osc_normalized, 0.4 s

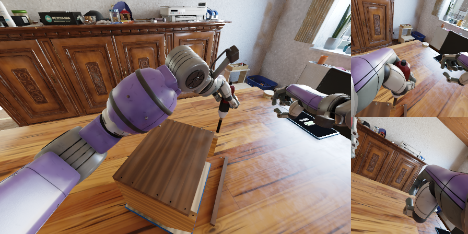R 540 -350 302, 52 13 -85, 85 0 52, 2, tips 18 34 107, 18 59 108, 6 43 74, -10 41 66. L 520 -200 336, -15 -68 -72, -98 17 4, 0, tips 15 -41 123, 22 -49 125, 6 -45 120, -11 -43 55. Base. Head -3 38. Camera 172 -4 567, 78 -4 -62, -5 -100 0

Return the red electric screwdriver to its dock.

[0.000, 0.000, 0.000, 0.000, 0.000, 0.000, 0.96, 0.000, 0.000, 0.000, 0.000, 0.000, 0.000, 0.000, 0.000, 0.000, 0.000, 0.000, 0.000, 0.000, 0.000, 0.000, 0.000, 0.000, 0.000, 1.00, -0.007, -0.002, 0.000, -0.004, 0.016, -0.009, 0.000, 0.000, 0.000, 0.000, 0.000, 0.000, 0.000, 0.000, 0.000, 0.000, 0.000]
